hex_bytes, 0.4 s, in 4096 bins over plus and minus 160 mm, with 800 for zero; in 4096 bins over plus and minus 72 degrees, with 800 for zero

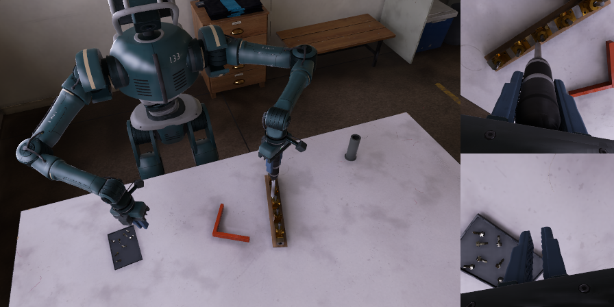R -354 1039 675, 20 98 6, 95 -18 -24, 12. L 98 900 800, -2 100 2, -68 0 -73, 33. Base. Camera 1123, -4 72 69, 100 5 0

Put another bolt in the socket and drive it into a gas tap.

67E6398E5884764BA2E50800800800800800800FFF800800800
